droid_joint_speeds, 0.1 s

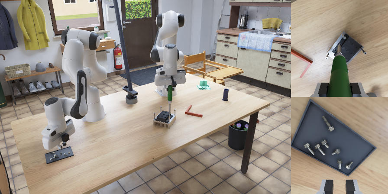R joints -11 18 -30 144 27 23 -93, 380 -681 73, 1 1 -100, -47 88 1, 17. L joints 15 2 24 127 -2 50 15, 478 23 268, 2 -1 -100, -42 -91 0, 30. Camera 1549 -869 845, -76 50 -41, 56 83 -3

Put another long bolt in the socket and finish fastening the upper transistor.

[-0.10, 0.15, 0.13, -0.07, 0.13, -0.03, -0.10, 0.74, 0.00, 0.00, 0.00, 0.00, 0.00, 0.00, 0.01, 1.00]
